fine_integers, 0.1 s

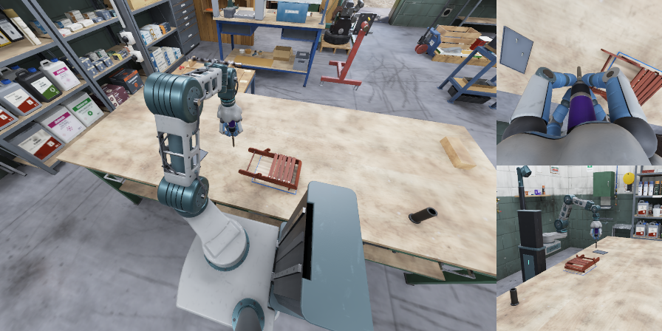R 192 -476 219, -1 -2 -100, -89 45 0, 20, tips 0 -19 155, 19 0 155, 0 20 155, -19 0 154. Base. Head -75 54. Camera -41 92 776, 15 -57 -81, -97 -26 0
19212,-47616,21941,16295,-26598,172,2009,0,-1931,15515,1938,0,15539,0,1978,15524,-1909,0,15424,0,0,0,-13097,9417

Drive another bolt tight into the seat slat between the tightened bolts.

14052,-48595,22085,14987,-27307,137,475,100,467,14021,-1957,-950,12640,500,-1123,13472,1391,-1000,12924,12,-3,0,-13092,9416
